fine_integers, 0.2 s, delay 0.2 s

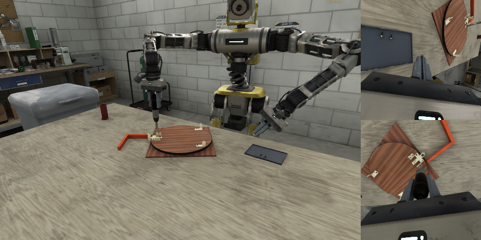R 508 -256 179, 1 -1 -100, 1 -100 1, 31. L 394 188 70, 21 -62 -75, -33 -77 55, 2. Base. Camera 1280 328 481, -80 -47 -37, -49 87 -4
50795,-25593,17943,31356,169,87,3074,39446,18828,6989,24438,-3277,4083,161,0,0,0

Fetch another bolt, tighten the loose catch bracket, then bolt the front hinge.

50796,-25701,17453,31371,-5,132,2074,38954,17721,8007,21048,-7449,7614,0,1,-6,-2
